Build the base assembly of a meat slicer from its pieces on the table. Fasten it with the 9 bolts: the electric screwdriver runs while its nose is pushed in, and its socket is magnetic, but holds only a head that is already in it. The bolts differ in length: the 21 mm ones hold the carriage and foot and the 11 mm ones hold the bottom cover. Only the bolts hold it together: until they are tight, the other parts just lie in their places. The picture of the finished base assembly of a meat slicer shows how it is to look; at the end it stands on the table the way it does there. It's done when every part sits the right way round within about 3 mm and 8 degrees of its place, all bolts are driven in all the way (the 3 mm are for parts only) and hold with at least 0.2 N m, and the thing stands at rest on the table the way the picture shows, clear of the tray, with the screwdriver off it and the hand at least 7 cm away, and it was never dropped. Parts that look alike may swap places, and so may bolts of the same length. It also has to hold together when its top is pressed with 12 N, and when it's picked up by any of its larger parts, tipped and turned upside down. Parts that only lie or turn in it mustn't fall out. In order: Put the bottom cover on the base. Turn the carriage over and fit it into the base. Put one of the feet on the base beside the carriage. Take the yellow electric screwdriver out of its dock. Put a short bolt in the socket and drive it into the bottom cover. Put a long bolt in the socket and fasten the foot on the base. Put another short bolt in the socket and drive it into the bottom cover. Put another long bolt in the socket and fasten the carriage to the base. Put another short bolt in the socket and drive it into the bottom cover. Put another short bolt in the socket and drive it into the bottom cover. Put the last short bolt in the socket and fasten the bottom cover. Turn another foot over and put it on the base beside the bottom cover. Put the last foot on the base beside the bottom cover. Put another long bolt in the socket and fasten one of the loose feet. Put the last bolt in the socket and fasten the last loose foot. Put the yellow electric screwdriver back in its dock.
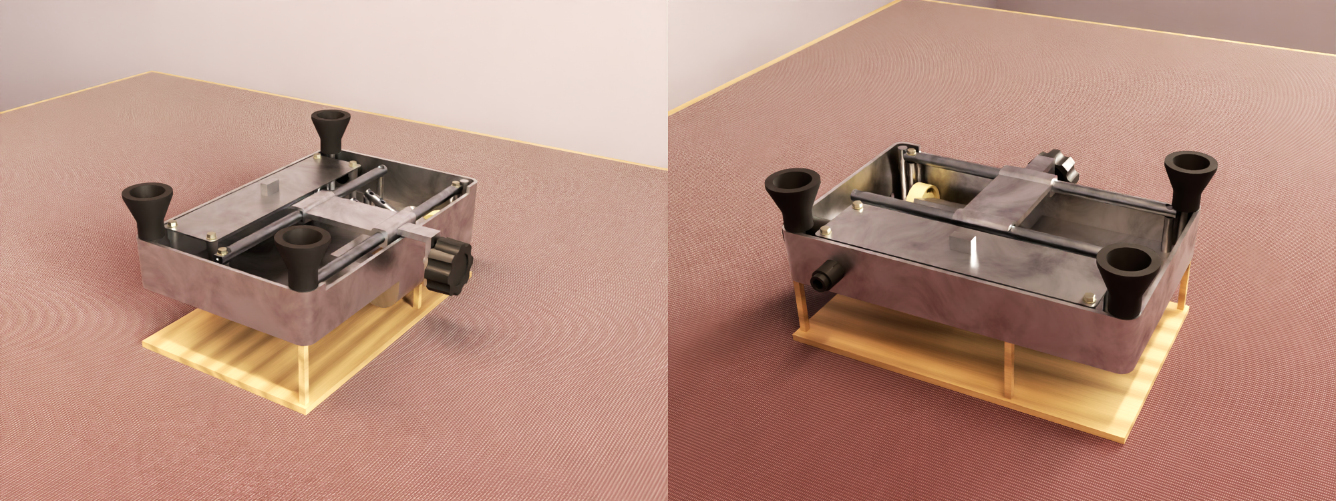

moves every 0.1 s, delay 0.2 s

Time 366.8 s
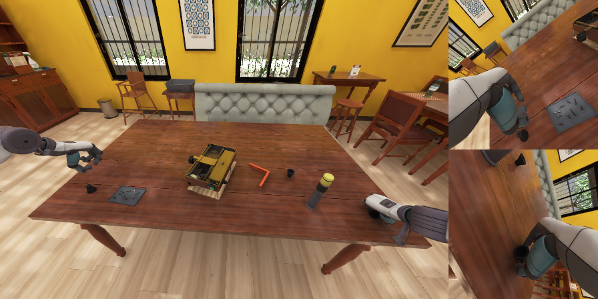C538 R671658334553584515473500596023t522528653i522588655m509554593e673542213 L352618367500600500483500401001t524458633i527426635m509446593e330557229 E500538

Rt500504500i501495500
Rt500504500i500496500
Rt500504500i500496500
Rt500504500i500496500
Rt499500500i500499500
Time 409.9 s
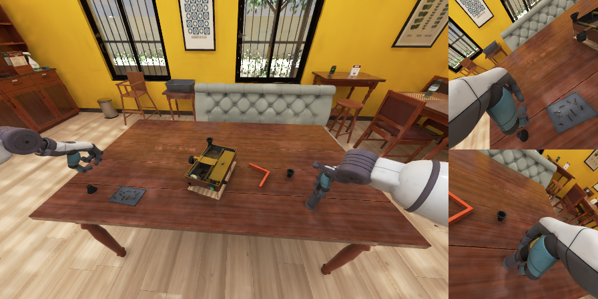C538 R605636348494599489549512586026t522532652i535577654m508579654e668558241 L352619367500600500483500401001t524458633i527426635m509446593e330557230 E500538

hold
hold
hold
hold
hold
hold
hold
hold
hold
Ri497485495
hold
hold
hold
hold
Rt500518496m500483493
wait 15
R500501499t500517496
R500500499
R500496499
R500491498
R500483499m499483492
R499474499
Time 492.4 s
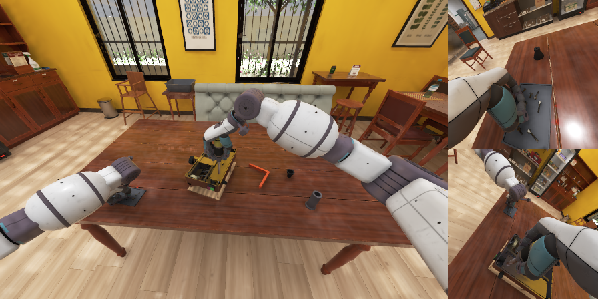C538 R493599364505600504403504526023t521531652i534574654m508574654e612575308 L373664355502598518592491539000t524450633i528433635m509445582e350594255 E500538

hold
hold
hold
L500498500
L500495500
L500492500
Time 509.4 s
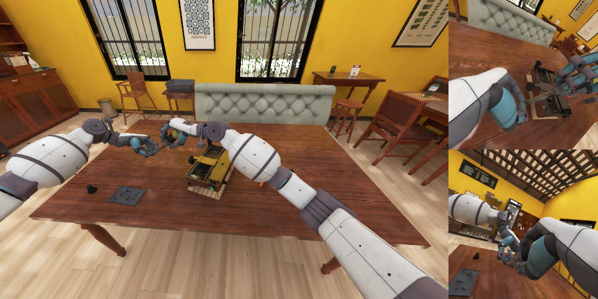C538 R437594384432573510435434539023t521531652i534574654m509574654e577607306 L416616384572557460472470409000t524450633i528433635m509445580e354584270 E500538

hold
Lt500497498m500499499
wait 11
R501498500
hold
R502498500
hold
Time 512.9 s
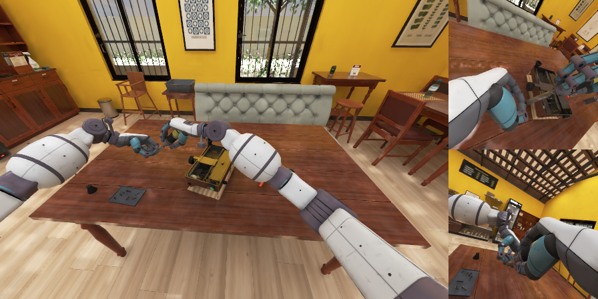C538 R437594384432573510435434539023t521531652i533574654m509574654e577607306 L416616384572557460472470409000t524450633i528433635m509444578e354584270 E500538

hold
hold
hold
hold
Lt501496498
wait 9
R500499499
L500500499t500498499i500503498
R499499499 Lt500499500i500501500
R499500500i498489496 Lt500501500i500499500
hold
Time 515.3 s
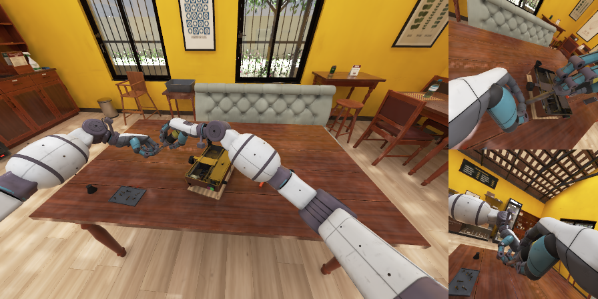C538 R437594384432573510435435539023t521531652i534574654m509574654e577607306 L416616384572557460473470409000t524452634i528431636m509444578e353584270 E500538

R508492500500501499500 L492502501501502501500m500502509
R513489503500503498500e513491503 L489504500502504502500t500499500i500501500m500500507
R517488506500506496500 L486507498503507503500i500502500m500500505
R520489511499508494500 L486509497504510505500m500500504e504496508
R521492515498511491500 L487512495506513506500
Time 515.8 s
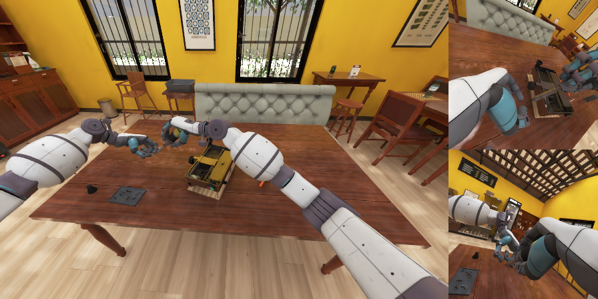C538 R441591385434574512435436541023t521531652i534574654m509574654e582604307 L412617384569559458469471409003t524459634i527425636m509446590e354584271 E500538

R521494518497514490500 L488512494507515507500
R521496519497516490500 L488514492507516507500
R521495520497516489500 L488512492508516506500
R522494520497515489500 L489512492508515505500
R522495520496515489500 L489512492508515505500
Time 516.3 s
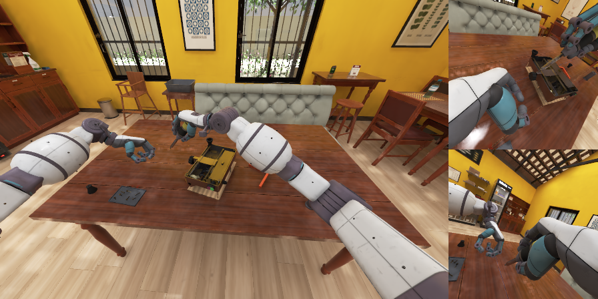C538 R452589394450584521437448558023t521531652i534574654m509574654e585598309 L405624381551570451451477416001t524457634i527426636m509446593e357583275 E500538

R523495520495516490500 L488513491509515505500
R523495520495516490500 L488512491509515504500
R524495519494515490500t503521495 L488512491509515504500
R524495518494515490500 L489512491509516503500e498498499
R525496518493516491500 L489513491509516502500
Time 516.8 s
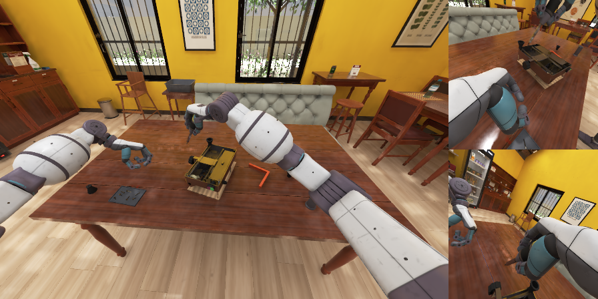C538 R465588405472593524448464577023t521531652i534574654m509574654e583591314 L398631377532582452431485429001t524457634i527426636m509446593e357584275 E500538

R525496518493516491500 L488513490509515502500
R526496519492515492500t503521494 L488513490510515501500
R527499519492515492500e492478510 L488513489510515501500
R527503519491515492500 L488514489509515500500
R527507518491515493500 L488513489509515500500
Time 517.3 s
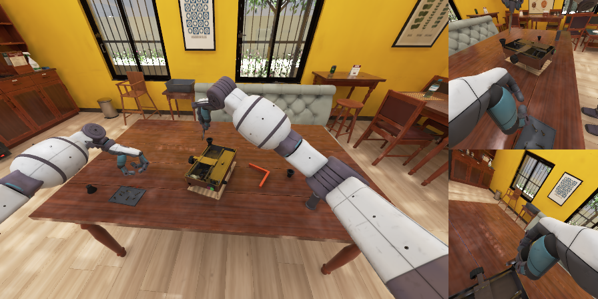C538 R477587413489598518465479591023t521531652i534574654m509574654e580583318 L392637373518590459416492447001t524457634i527426636m509446593e356584273 E500538

R527515517491515494500i497488496 L488514489509515499500
R527519516491515494500 L488513489509515498500
R523521514492513495500 L488513489509515497500
R517520510494509496500 L488514489509515497500
R511519506497505498500 L488514489509514497500
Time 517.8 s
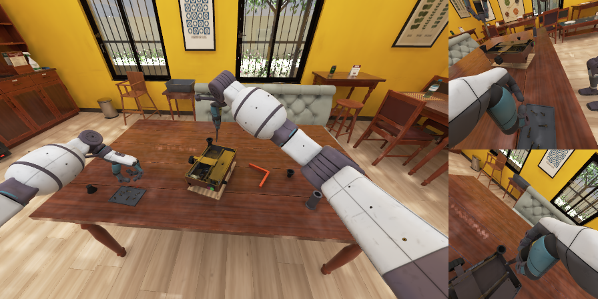C538 R492593422503600503490498599023t522531652i533574654m509574654e575576322 L385645368509596472404500471001t524457634i527426636m509446593e354586269 E500538

R505515503499503499500e501502499 L489515490507512497500
R502511501 L491517491505510498500
R500505500500500499500 L495516495503507499500
L497513497
L499508499
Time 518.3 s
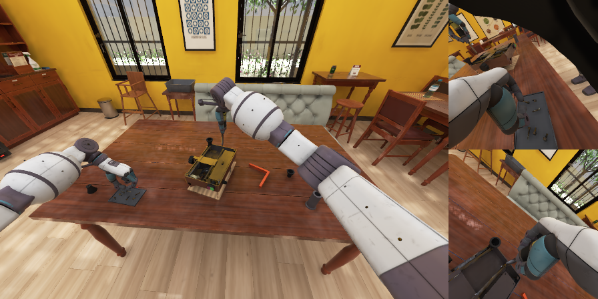C538 R498602425506600496500504600023t522531652i533574654m509574654e573577322 L379654363509598484400508496001t524457634i527426636m509446593e353589266 E500538

Rt502521495 L500504500500500500500
hold
hold
Rt502521494
hold
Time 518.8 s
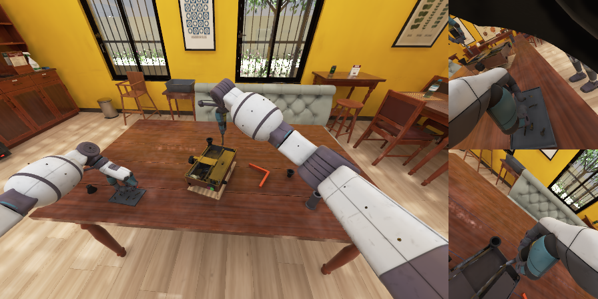C538 R498603425507600496500504600023t521531652i533574654m509574654e573577322 L379657362509598485400509497001t524457634i527426636m509446593e354590266 E500538

hold
L500499499
hold
hold
L500500500
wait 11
Rt501521494
hold
hold
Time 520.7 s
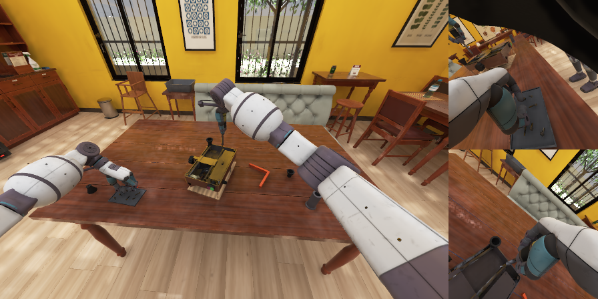C538 R498603425507600496500504600023t521531652i533574654m509574654e573577322 L379657362509598485400509497001t524457634i527426636m509446593e354590266 E500538

hold
hold
hold
hold
hold
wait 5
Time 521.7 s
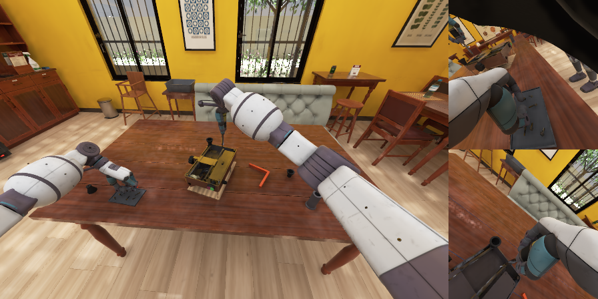C538 R498603425507600496500504600023t521531652i533574654m509574654e573577322 L379657362509598485400509497001t524457634i527426636m509446593e354590266 E500538

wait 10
Ri499488495
hold
hold
hold
hold
hold
Rt502521494
hold
hold
hold
hold
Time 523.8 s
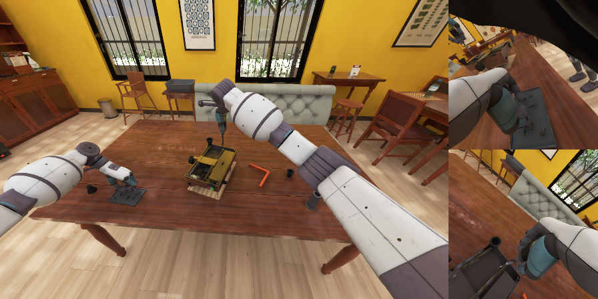C538 R498603425507600496500504600023t521531652i534574654m509574654e573577322 L379657362509598485400509497001t524457634i527426636m509446593e354590266 E500538

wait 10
Rt503521495
hold
hold
Rt502521494
hold
hold
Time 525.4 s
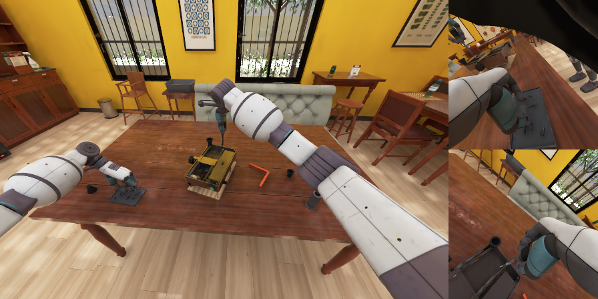C538 R498603425507600496500504600023t521531652i534574654m509574654e573577322 L379657362509598485400509497001t524457634i527426636m509446593e354590266 E500538

Ri497488496
hold
R500499501499500501500
R501501504496500500500
R501503507494500500500
R500504509492500500500
R501504509492500500500
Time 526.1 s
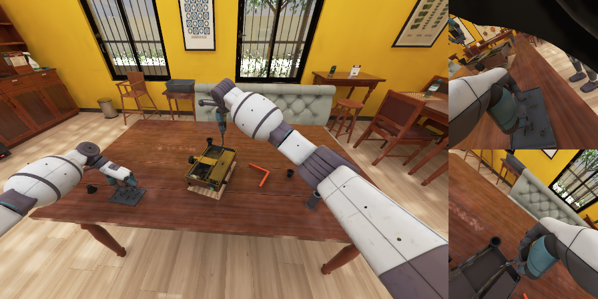C538 R498603426506600494500506600023t521531652i533574654m509574654e572576322 L379657362509598485400509497001t524457634i527426636m509446593e354590266 E500538

R501503507494500500500
R501503504496500500500
R501502502
R500501501
R500500501
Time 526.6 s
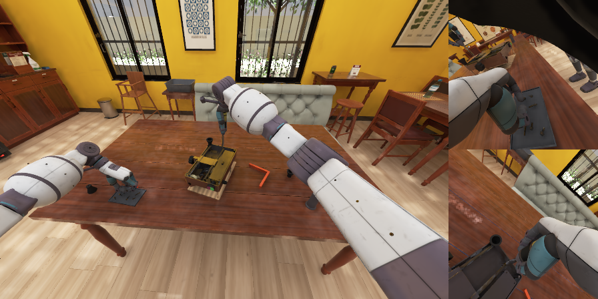C538 R498606429506598481500519598023t521531652i533574654m509574654e564572324 L379657362509598485400509497001t524457634i527426636m509446593e354590266 E500538

R500500502
hold
R500499501501500500500
R500499499502500500500
R500499497503500500500
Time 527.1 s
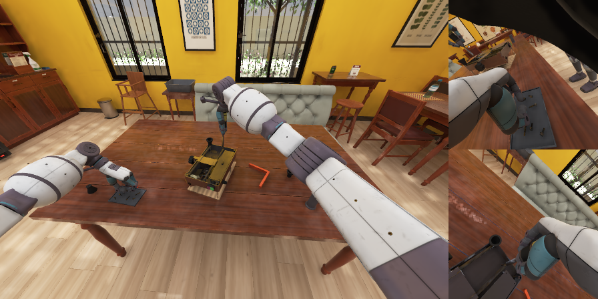C538 R498606430506598481500519598023t521531652i533574654m509574654e563572325 L379657362509598485400509497001t524457634i527426636m509446593e354590266 E500538

R500499497503500500500
R500500497
R500500497502500500500
R500500497503500500500
R500500497
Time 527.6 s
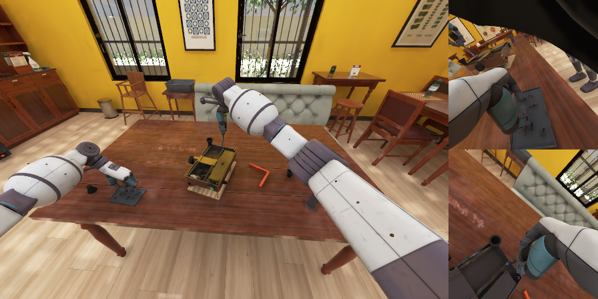C538 R498606429506599485500515599023t521531652i533574654m509574654e566574324 L379657362509598485400509497001t524457634i527426636m509446593e354590266 E500538

R500500498502500500500
R499500498502500500500
R499500497502500500500
R500500497503500500500
R500500497
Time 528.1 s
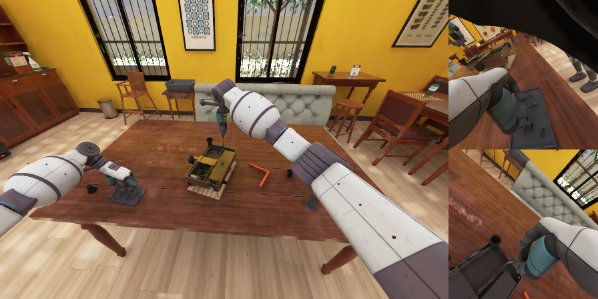C538 R498606428507599488500512599023t521531652i533574654m509574654e568575323 L379657362509598485400509497001t524457634i527426636m509446593e354590266 E500538

R500500497502500500500
R500500498502500500500
R500500498502500500500
R500500497502500500500
R500500497502500500500
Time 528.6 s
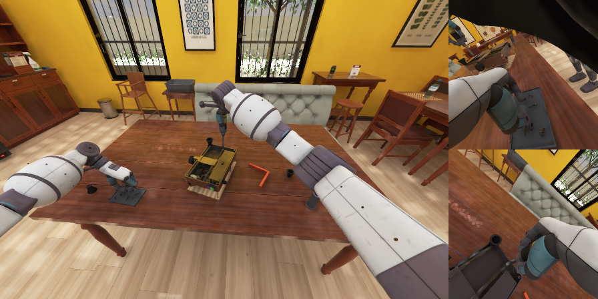C538 R498606426507599493500507600023t521531652i533574654m509574654e571578322 L379657362509598485400509497001t524457634i527426636m509446593e354590266 E500538

R500500498502500500500
R500501499
R500502499
hold
hold
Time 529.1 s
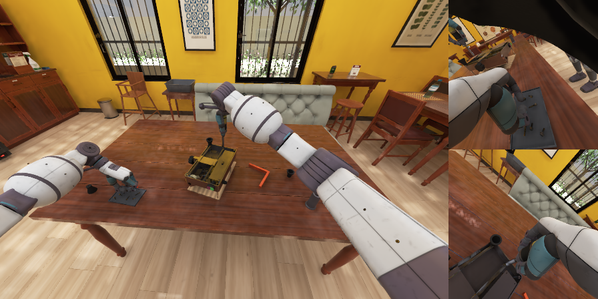C538 R498606425507600495500505600023t521531652i533574654m509574654e573579321 L379657362509598485400509497001t524457634i527426636m509446593e354590266 E500538

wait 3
R500501500
R500499500
R500497500
R500493500
R500490500
R500489500
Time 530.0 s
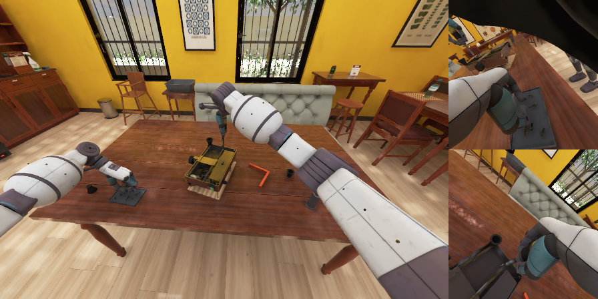C538 R498606425507600495500505600023t521531652i533574654m509574654e573579321 L379657362509598485400509497001t524457634i527426636m509446593e354590266 E500538

R500492500
hold
hold
hold
hold
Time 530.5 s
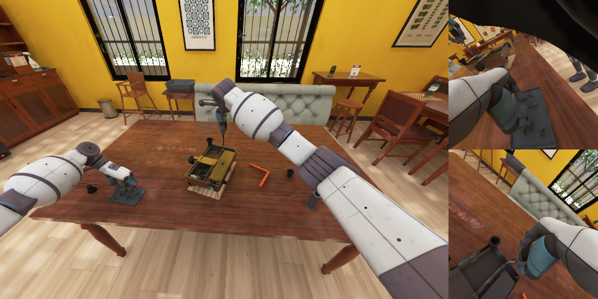C538 R498602425507600495500505600023t521531652i533574654m509574654e573577322 L379657362509598485400509497001t524457634i527426636m509446593e354590266 E500538

hold
hold
hold
hold
hold
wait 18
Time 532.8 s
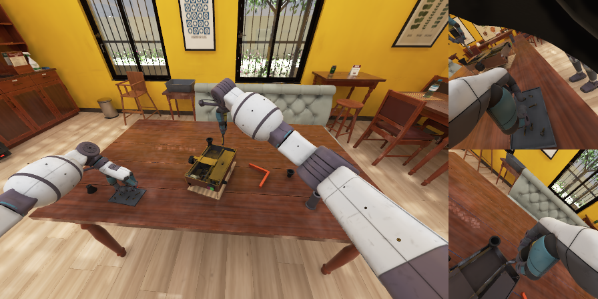C538 R498603425507600495500505600023t521531652i533574654m509574654e573577322 L379657362509598485400509497001t524457634i527426636m509446593e354590266 E500538

hold
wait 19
R500499500499500500500
R500501503497500500500
R500502506494500500500e490489505
R499504509492500500500 Le498496500
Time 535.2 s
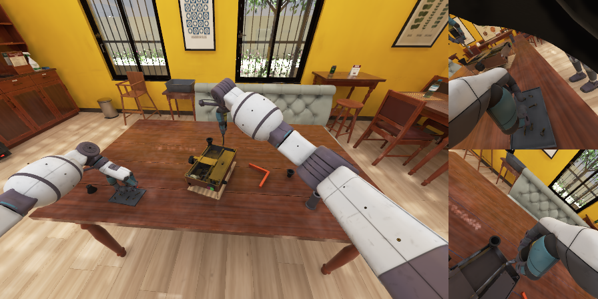C538 R498603426507600494500506600023t521531652i533574654m509574654e572577322 L379657362509598485400509497001t524457634i527426636m509446593e354590266 E500538

R499504510492500500500
R499504507494500500500
R500503504496500500500
R501502502
Rt502521495
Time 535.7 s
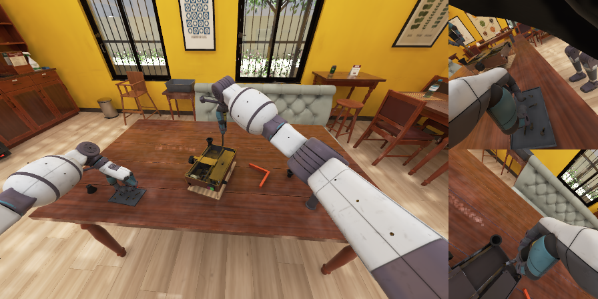C538 R498606429507598482500518598023t521531652i533574654m509574654e565572324 L379657362509598485400509497001t524457634i527426636m509446593e354589266 E500538

R500500501
R500499502
R500499502501500500500
R500499500
R500499498502500500500
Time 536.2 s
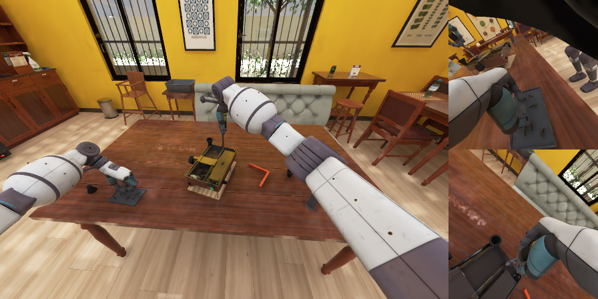C538 R498606430507598481500519598023t521531653i533574654m509574654e563571325 L379657362509598485400509497001t524457634i527426636m509446593e354589266 E500538

R500498498503500500500
R500498497
R500498497502500500500
R500499497502500500500
R500499497502500500500
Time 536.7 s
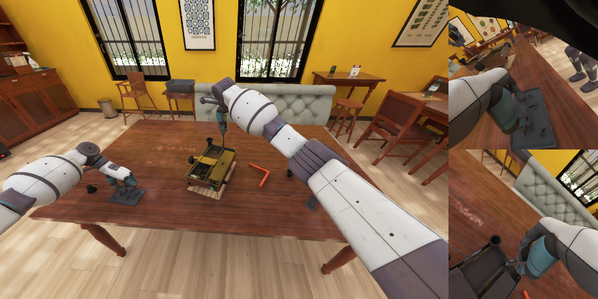C538 R498606429507599485500515599023t521531653i533574654m509574654e566573324 L379657362509598485400509497001t524457634i527426636m509446593e354589266 E500538

R500499497502500500500
R500499497502500500500
R499499497502500500500
R499498497502500500500
R499498497502500500500
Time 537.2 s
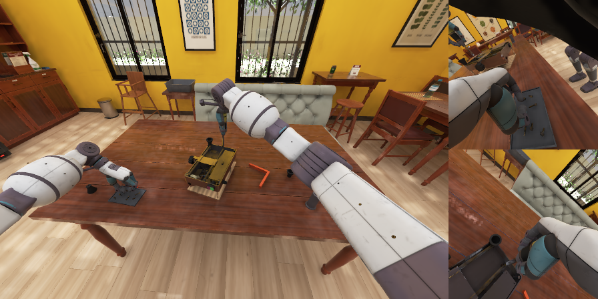C538 R498606428507599488500512599023t521531653i533574654m509574654e568575323 L379657362509598485400509497001t524457634i527426636m509446593e354589266 E500538

R500498498502500500500
R501499498502500500500
R500498497502500501500
R500498497502500501500
R500498497502500500500t502521494
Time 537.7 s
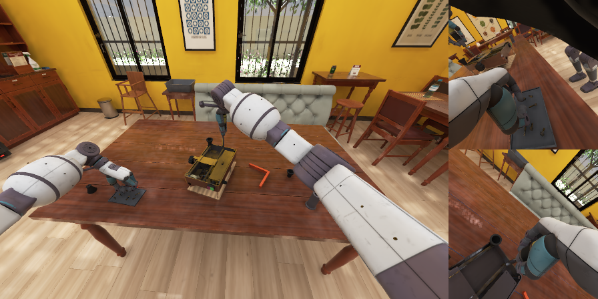C538 R498606426507599492500508600023t521531653i533574654m509574654e571577322 L379657362509598485400509497001t524457634i527426636m509446593e354589266 E500538

R500499497502500500500
R500499497502500500500
R500500498
R499500499
hold
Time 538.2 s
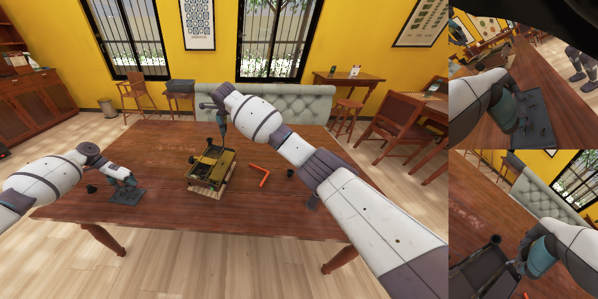C538 R498606425507600495500505600023t521531652i533574654m509574654e573579321 L379657362509598485400509497001t524457634i527426636m509446593e354589266 E500538

hold
hold
R500498499
hold
hold
hold
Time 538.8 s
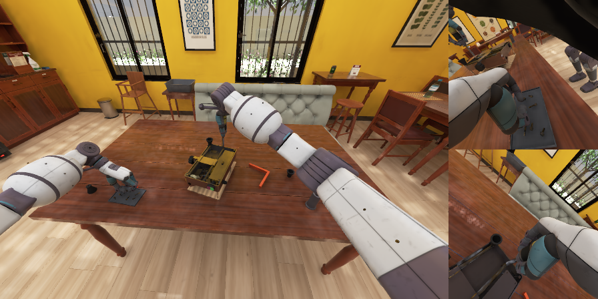C538 R498607425507600495500505600023t521531652i533574654m509574654e573579321 L379657362509598485400509497001t524457634i527426636m509446593e354589266 E500538

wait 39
R500499500
R500501500
R500503500
R500504500
R499504500500500501500
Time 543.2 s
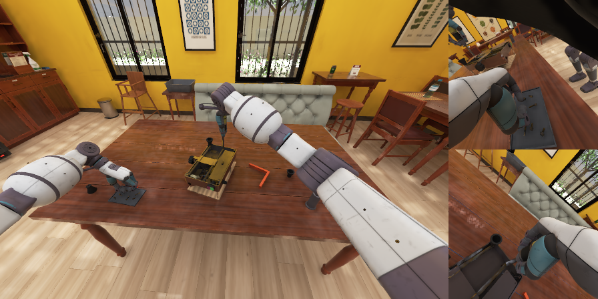C538 R498607425507600495500505600023t521531652i533574654m509574654e573579321 L379657362509598485400509497001t524457634i527426636m509446593e354589266 E500538

R498502501
R498500501
R498499501
R498499500
hold
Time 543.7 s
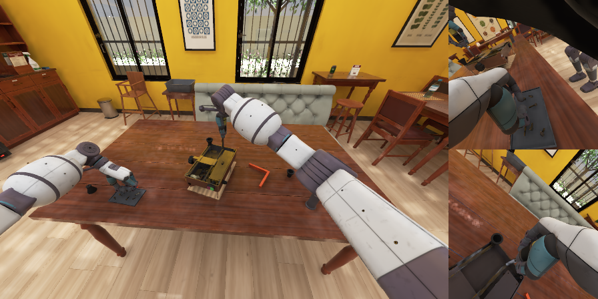C538 R498609426507600495500505600023t521531652i533574654m509574654e572580321 L379657362509598485400509497001t524457634i527426636m509446593e354589266 E500538

hold
hold
hold
hold
hold
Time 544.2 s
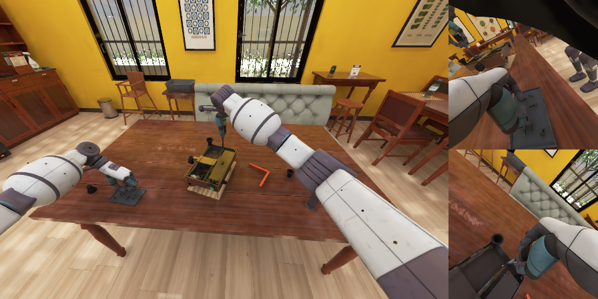C538 R497609426507600495500505600023t521531652i533574654m509574654e572580321 L379657362509598485400509497001t524457634i527426636m509446593e354589266 E500538

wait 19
Ri499489496
hold
hold
hold
hold
hold
hold
hold
hold
hold
hold
hold
hold
hold
hold
hold
hold
hold
Rt503521494
hold
hold
hold
hold
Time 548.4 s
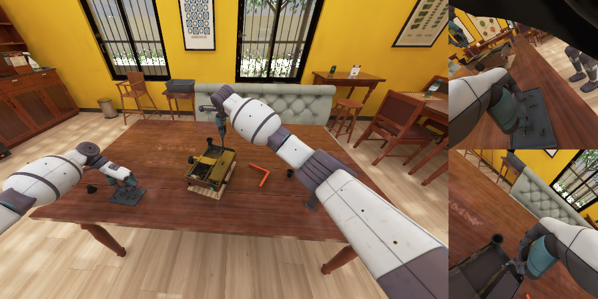C538 R497609426507600495500505600023t521531652i534574654m509574654e572580321 L379657362509598485400509497001t524457634i527426636m509446593e354589266 E500538

hold
R500498499
R501498499
R501498498i497488495
R502499498
hold
R502499499
